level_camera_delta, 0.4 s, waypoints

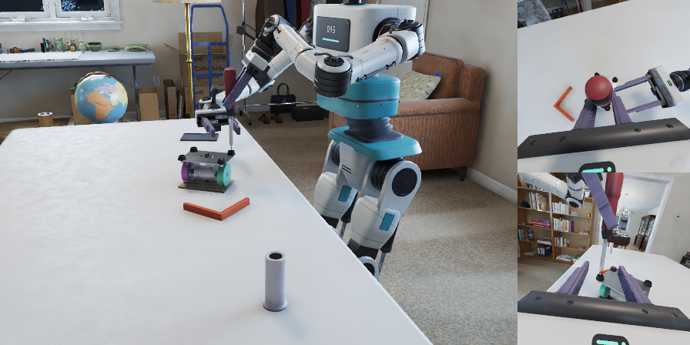R -104 419 1518, 30 8 -95, -95 0 -30, 70. L -93 317 1467, -57 82 -8, -13 0 99, 30. Base. Camera 572, 0 34 94, 100 0 0

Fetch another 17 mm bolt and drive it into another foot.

R500500500500500500500 L500504500500500500470 B500500500
